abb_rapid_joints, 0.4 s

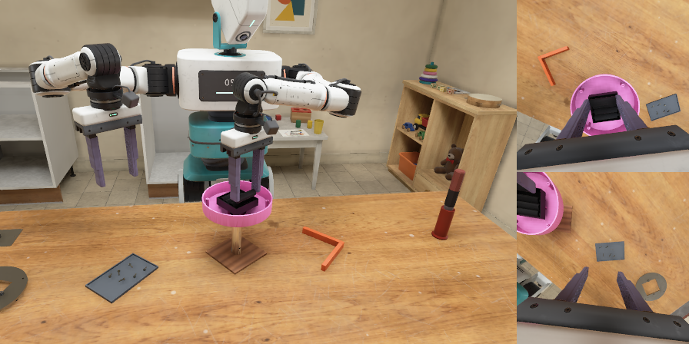R joints 102 54 -82 95 -82 106 7, 469 -300 268, 0 0 -100, 59 -81 0, 68. L joints 93 9 -80 80 91 -101 -74, 474 1 213, 0 0 -100, 58 -81 0, 62. Torso joints 334. Base. Camera 1258 -123 655, -88 17 -44, 17 98 4
T_ROB_R: MoveAbsJ [101.5,53.9,-82.5,94.7,-81.5,106.0,6.6], vmax, fine, tool0;
T_ROB_R: g_MoveTo 68.3;
T_ROB_L: MoveAbsJ [92.7,9.4,-80.2,79.8,91.1,-100.6,-73.6], vmax, fine, tool0;
T_ROB_L: g_MoveTo 61.8;
Set_torso [334.3];
Set_base [0.0,0.0,0.0];

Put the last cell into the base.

T_ROB_L: MoveAbsJ [92.1,9.6,-80.5,80.2,90.6,-100.0,-73.4], vmax, fine, tool0;
T_ROB_L: g_MoveTo 51.9;
